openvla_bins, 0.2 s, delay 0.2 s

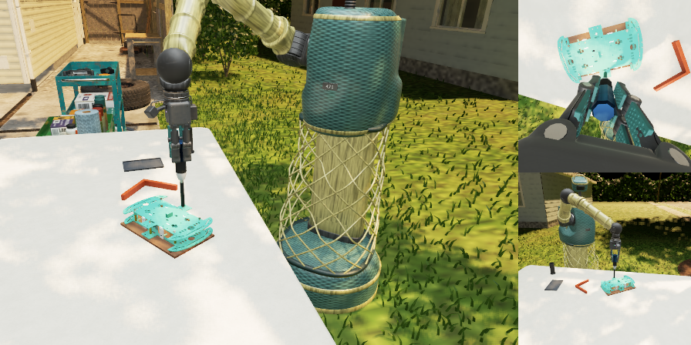R -214 -53 1064, -2 91 41, -35 -39 85, 26. Base. Camera 599, 3 -92 -40

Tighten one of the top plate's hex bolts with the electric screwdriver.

128 129 128 128 128 128 0 128 128 128
